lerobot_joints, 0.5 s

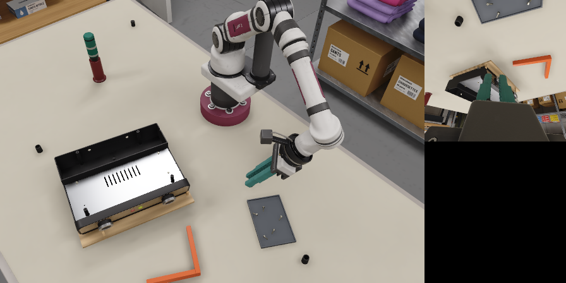R joints -71 42 79 -58 97 -77, 241 344 175, 34 -44 -83, 78 62 -1, 12. Camera 692 695 970, -44 -48 -76, -75 66 1
{"j1.pos": -70.5, "j2.pos": 41.7, "j3.pos": 78.9, "j4.pos": -57.5, "j5.pos": 96.7, "j6.pos": -77.3, "grip.pos": 15}

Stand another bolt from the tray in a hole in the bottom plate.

{"j1.pos": -80.8, "j2.pos": 45.7, "j3.pos": 92.4, "j4.pos": -70.8, "j5.pos": 75.5, "j6.pos": -68.2, "grip.pos": 15}
